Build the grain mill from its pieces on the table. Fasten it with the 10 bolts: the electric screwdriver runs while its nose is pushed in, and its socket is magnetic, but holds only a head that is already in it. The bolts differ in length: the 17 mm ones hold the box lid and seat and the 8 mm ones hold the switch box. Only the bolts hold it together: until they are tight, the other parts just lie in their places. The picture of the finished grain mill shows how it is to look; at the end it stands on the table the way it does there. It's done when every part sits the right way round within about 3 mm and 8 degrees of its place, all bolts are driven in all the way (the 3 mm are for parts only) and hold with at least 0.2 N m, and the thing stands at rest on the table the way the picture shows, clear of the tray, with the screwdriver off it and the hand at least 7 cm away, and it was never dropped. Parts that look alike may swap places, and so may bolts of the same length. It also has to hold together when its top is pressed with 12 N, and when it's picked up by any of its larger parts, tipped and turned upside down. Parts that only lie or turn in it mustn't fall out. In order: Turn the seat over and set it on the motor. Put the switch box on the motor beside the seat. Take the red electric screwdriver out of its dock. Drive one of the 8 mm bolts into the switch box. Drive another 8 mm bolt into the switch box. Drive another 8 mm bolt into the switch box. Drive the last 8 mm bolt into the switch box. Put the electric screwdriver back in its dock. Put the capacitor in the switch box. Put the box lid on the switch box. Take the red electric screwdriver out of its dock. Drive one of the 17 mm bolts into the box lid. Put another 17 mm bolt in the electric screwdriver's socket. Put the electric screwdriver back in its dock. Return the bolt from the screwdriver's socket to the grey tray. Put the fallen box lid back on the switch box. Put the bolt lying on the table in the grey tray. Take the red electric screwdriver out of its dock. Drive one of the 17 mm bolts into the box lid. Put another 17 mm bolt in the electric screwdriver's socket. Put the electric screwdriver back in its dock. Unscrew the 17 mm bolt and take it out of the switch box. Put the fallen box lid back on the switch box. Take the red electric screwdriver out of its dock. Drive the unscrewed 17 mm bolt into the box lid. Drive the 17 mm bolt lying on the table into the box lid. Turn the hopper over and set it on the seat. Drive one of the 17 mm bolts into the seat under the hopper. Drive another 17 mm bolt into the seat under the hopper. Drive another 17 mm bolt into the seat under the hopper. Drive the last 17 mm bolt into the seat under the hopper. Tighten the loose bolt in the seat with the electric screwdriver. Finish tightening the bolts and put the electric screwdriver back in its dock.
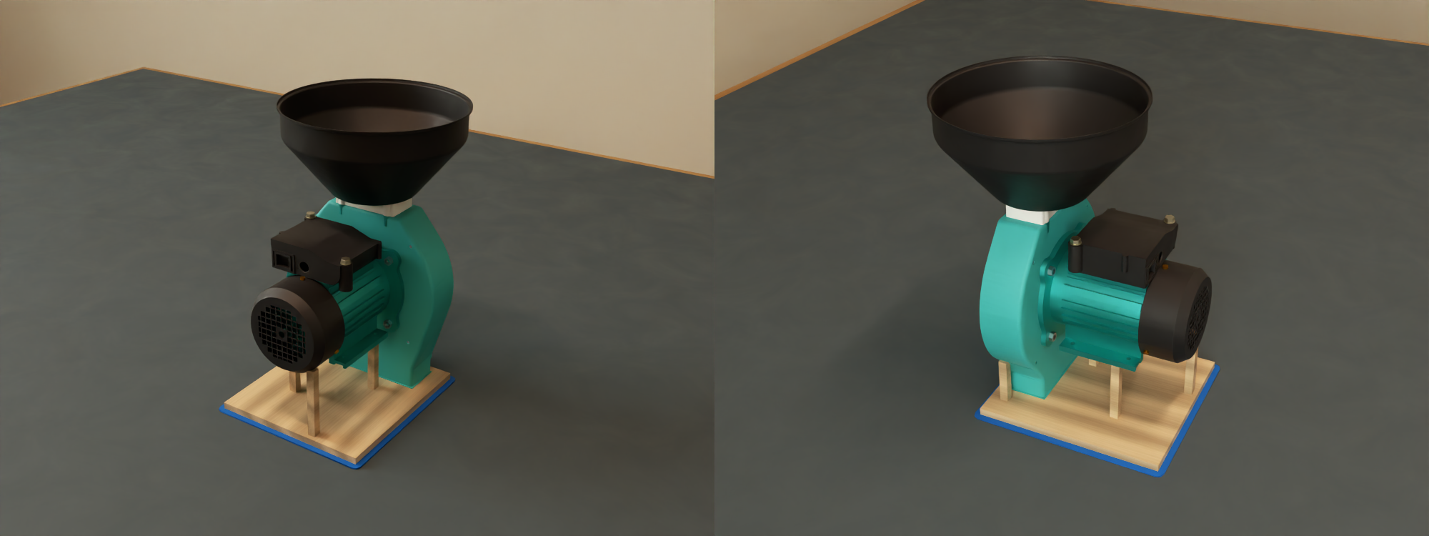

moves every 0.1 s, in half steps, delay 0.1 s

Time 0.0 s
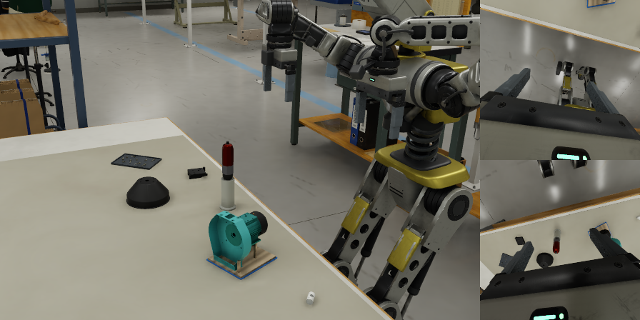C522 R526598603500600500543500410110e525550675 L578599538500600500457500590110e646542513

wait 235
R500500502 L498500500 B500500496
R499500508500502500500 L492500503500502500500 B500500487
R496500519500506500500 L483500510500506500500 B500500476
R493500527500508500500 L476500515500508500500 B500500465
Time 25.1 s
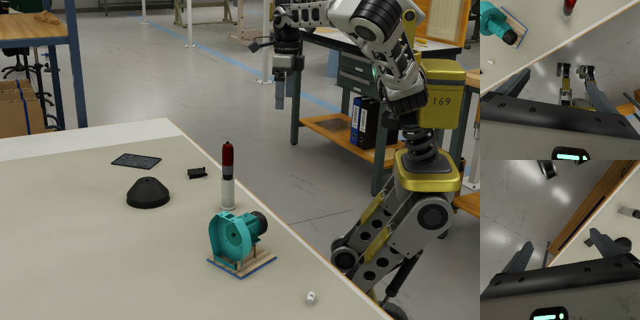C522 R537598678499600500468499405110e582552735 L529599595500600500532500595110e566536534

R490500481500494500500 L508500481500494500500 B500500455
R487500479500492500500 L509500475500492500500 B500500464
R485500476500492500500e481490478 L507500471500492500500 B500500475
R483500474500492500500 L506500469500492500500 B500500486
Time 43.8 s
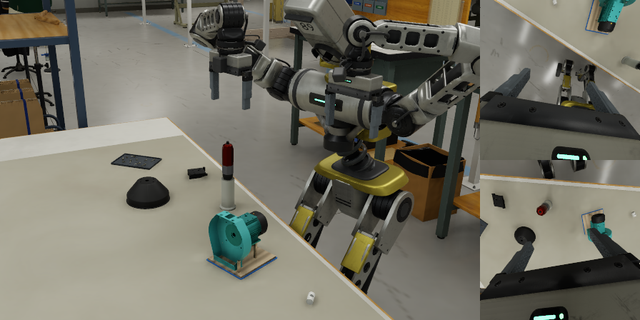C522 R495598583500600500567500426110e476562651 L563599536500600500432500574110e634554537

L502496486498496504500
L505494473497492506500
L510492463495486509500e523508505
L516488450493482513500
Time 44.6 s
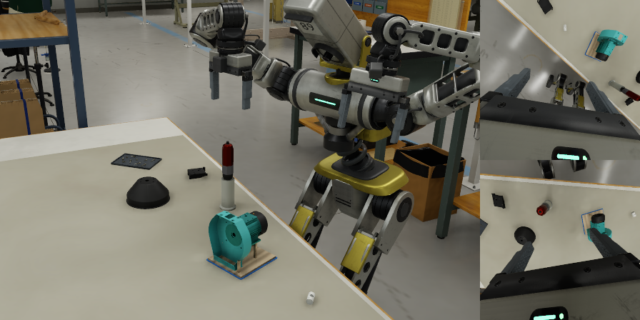C522 R495598583500600500567500426110e476562651 L570595515483598490417491554110e647561538

L551496405492468521500e547540505
L559504402493466523500
L563514402492466521500e544556497
L565526400494466519500e536556498
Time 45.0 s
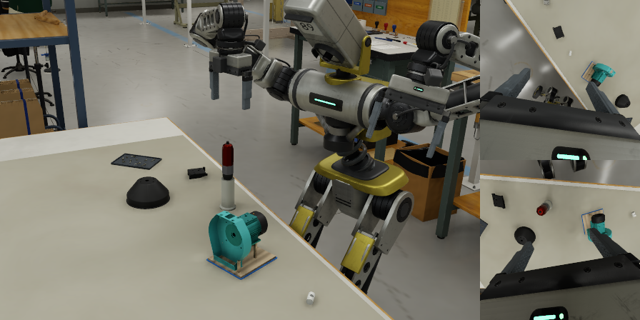C522 R495598583500600500567500426110e476562651 L583596493470593479408478533110e657573538

L563538402496466519500e529564493
L559552404498468516500
L552564409499472512500
L538574415499474510500e502568480
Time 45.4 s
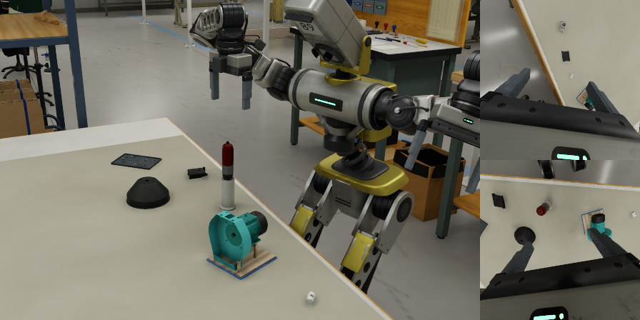C522 R495598583500600499567500426110e476562651 L596607472464589471407466511110e662588535

L523580421499478506500e493568475
L508584429498482502500e482566470
L492582434498486500500
L477578440498490496500e462552466
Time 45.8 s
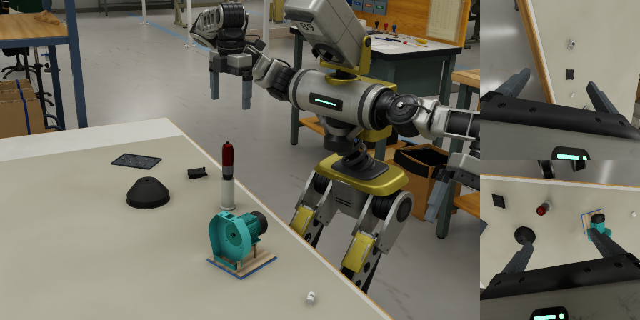C522 R495598583500600500567500426110e476562651 L598625456465587465407463498110e658602529

L463570444495494493500e454540465
Re500502500 L453558447491498489500e450530466
L446546452486500488500e448520468
L438528451482502484500e437512465
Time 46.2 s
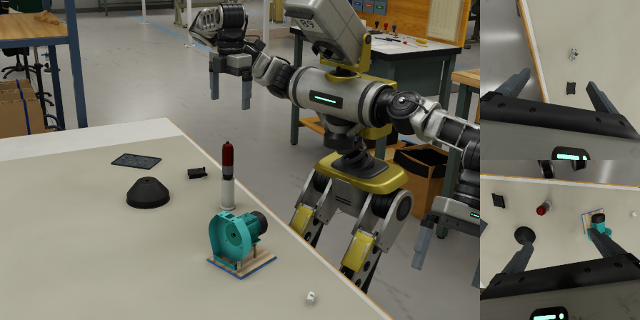C522 R495599583500600500567500426110e476561651 L591638446471588461405467497110e650609523

Re504502500 L437512457482504484500e440500469
L443504462482504484500e445496474
L445488464478504484500e447490478
Re502502500 L448480470478504484500e452484482
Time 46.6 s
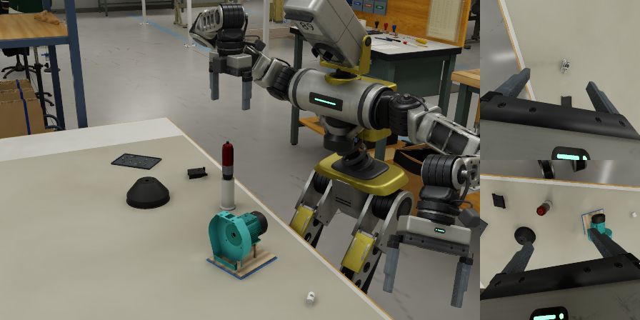C522 R495598583500600500567500426110e476561651 L575639436481584448402481505110e634609515

L454476471478504484500e456482485
L461470474480506484500
L465468480482504486500e467480492
L472470483483502490500
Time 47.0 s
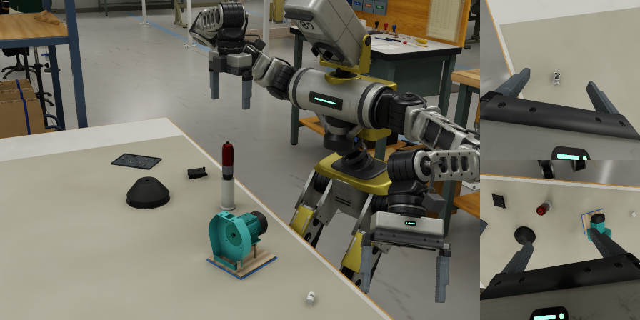C522 R495598583500600500567500426110e476561651 L566633430489577437401494510110e625605512

L478470484485502492500e479484496
Re502508500 L484478488489502493500
L489484493491502495500e490490499
L496494496
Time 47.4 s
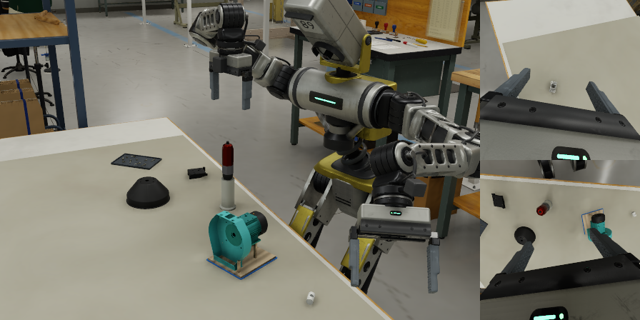C522 R494598583500600500567500426110e476562651 L562628427492571430401500512110e621603512

hold
hold
hold
hold
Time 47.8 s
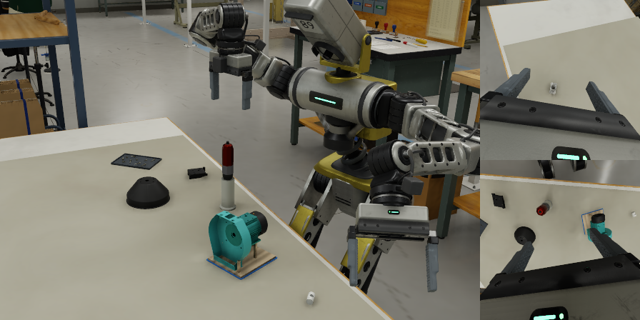C522 R495598583500600500567500426110e476561651 L562627427492571430401500512110e621602512

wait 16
L500504500500500500494
L500516500
L500532500500500500477
L500552500
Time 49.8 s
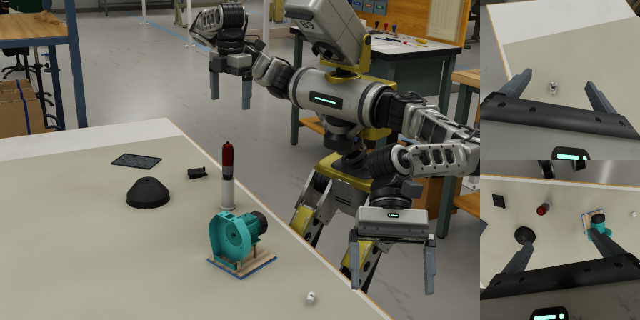C522 R495598583500600500567500426110e476561651 L562630427492571430401500512089e621603512

L500570500500500500476
L500584500
L500590500500500500482
L500592500
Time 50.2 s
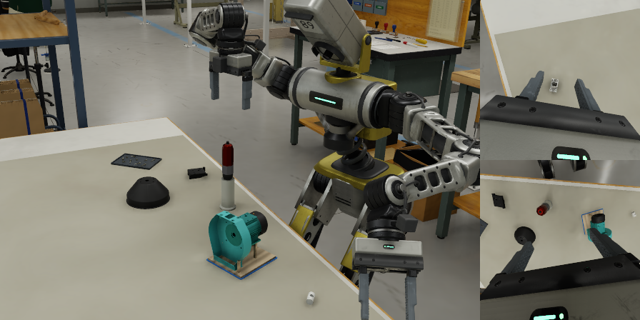C522 R495598583500600500567500426110e476561651 L562646427492571430401500512047e622608512

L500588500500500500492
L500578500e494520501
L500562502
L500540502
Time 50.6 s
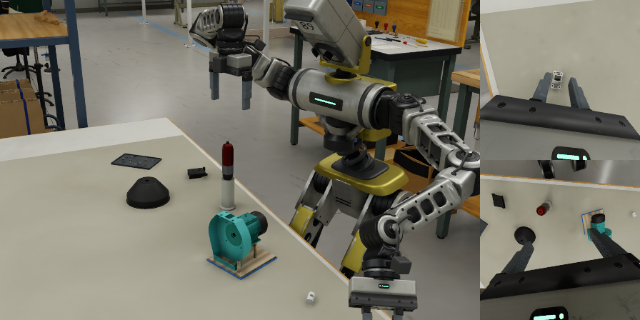C522 R495598583500600500567500426110e476562651 L562665427492571430401501512035e621614512

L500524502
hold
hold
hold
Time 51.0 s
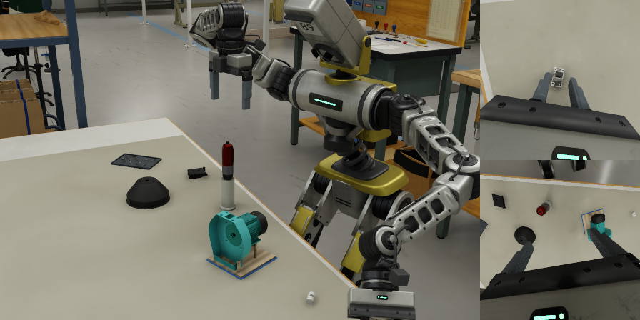C522 R495598583500600500567500426110e476562651 L562669428492571430401500512035e620616512

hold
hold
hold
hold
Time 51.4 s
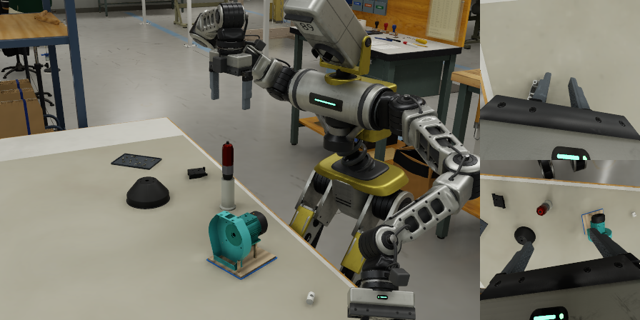C522 R495598583500600500567500426110e476562651 L562669428492571430401500512035e620616512

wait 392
L506500503504502502500
L513500509508502499500
L524498517516504498500
L531496525522504497500
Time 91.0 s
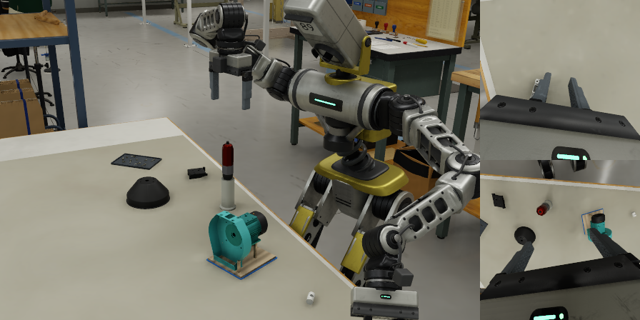C522 R495598583500600500567500426110e476562651 L564669428492573432401500512035e622616513

L540494528524504497500
L538496528526506497500
L529496521520504498500
L518498514512502499500
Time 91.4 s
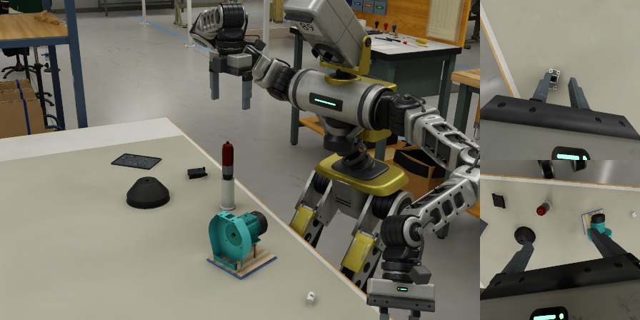C522 R495598583500600500567500426110e476562651 L572668435491585448401500517035e629613514

L509500507508502499500
L504500502
hold
hold
